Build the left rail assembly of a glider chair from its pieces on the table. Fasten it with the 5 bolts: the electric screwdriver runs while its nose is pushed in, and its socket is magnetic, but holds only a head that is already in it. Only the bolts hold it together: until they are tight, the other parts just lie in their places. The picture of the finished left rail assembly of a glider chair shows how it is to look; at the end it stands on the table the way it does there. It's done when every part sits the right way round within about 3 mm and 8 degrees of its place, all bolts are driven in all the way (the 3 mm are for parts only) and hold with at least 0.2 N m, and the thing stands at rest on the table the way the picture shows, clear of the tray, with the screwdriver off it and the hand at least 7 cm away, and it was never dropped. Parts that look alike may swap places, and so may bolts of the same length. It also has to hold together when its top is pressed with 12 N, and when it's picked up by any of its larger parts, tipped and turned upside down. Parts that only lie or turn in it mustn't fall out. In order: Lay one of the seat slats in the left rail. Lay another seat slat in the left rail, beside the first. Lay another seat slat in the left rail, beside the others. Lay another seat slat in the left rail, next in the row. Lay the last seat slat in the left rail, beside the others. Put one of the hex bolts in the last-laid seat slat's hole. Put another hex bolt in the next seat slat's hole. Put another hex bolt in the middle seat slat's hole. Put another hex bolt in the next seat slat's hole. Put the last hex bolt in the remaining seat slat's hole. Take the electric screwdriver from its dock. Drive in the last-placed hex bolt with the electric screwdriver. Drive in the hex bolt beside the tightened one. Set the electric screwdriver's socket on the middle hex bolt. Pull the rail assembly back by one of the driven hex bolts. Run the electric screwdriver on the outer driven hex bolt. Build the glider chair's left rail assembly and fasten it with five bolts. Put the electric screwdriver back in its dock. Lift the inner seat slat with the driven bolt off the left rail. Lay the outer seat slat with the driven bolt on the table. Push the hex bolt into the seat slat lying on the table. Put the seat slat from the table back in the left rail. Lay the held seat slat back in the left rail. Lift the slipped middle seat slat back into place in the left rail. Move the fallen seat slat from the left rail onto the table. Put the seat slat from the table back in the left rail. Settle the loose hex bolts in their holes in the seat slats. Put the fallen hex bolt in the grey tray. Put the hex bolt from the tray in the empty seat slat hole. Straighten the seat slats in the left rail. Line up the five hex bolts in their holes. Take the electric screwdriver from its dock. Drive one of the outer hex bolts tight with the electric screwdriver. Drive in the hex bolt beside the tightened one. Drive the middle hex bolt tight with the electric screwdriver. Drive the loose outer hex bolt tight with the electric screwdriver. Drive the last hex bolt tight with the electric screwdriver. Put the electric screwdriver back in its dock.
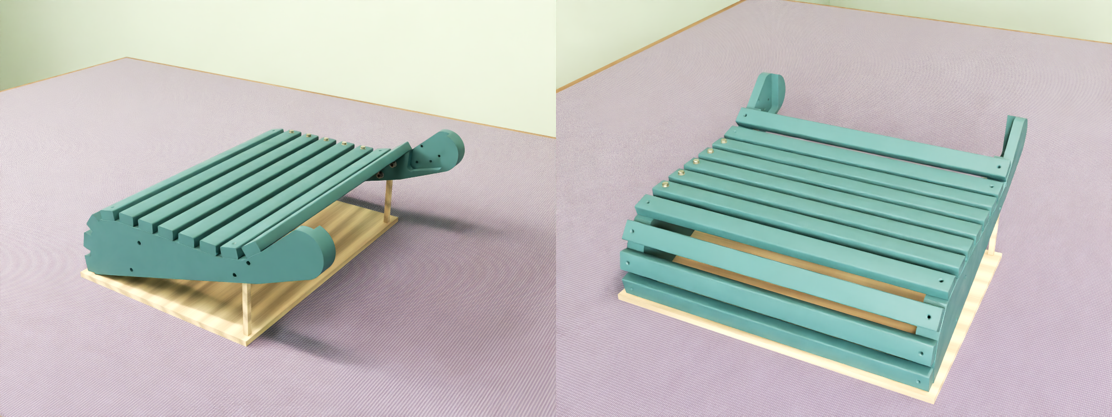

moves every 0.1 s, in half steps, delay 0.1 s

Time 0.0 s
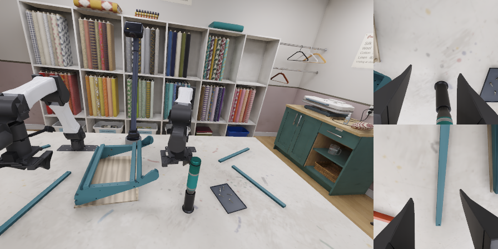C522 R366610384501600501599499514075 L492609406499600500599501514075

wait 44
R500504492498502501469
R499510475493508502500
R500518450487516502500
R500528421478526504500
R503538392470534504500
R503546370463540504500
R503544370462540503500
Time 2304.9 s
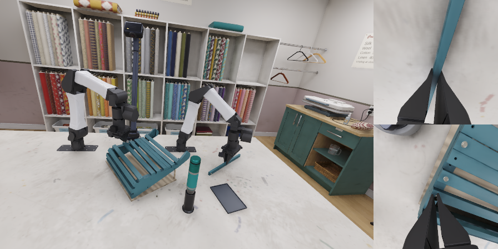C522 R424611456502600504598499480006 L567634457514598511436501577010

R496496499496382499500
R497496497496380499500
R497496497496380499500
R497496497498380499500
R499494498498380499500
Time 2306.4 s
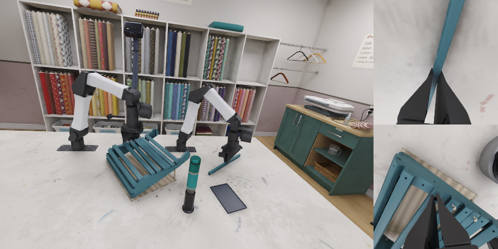C522 R423611455501600501504499600006 L567634457514598511436501577010

R501490496496380493500
R501490496495380494500
R501490496495380494500
R501490496495380494500
R501490496495380494500
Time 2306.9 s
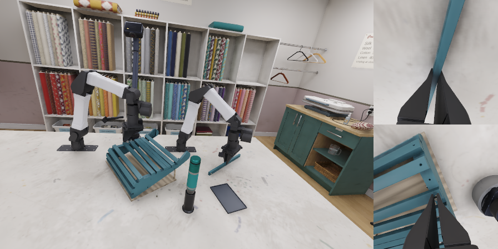C522 R424611455501600500448501585006 L567634457514598511436501577010

R503490497495380494500
R503492497495380496500
R504494499494380498500
R504496499494380498500
R504496499494380498500
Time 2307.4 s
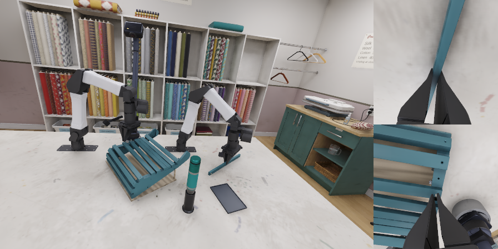C522 R424611455503600500409503542006 L567634457514598511436501577010

R504496499497392497500
R505496497497406497500
R504496499499428498500
R504498499499450498500
hold
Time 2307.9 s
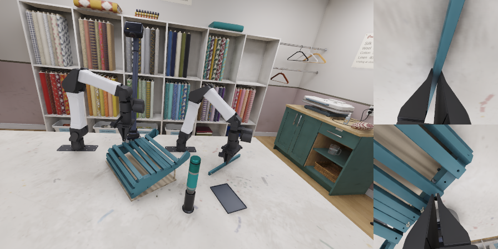C522 R424610454503600500400503494006 L567634457514598511436501577010

hold
hold
hold
hold
hold
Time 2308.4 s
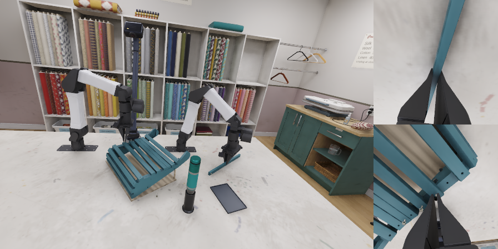C522 R424611454503600500401503485006 L567634457514598511436501577010

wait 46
R500496500
R504496501499492498500
R507496504496484499500
R512496508496476499500
R514494510496470499500
R516494511494466498500
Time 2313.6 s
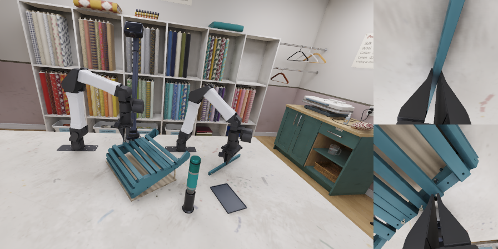C522 R425611455503600500402503481006 L567634457514598511436501577010

R515494513494464498500
R514494510494468498500
hold
hold
hold
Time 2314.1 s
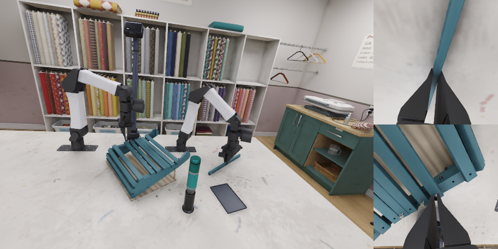C522 R426610456503600499406502467006 L567634457514598511436501577010

hold
hold
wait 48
R503498503501494498500
R503498505502492499500
R504500507502490499500
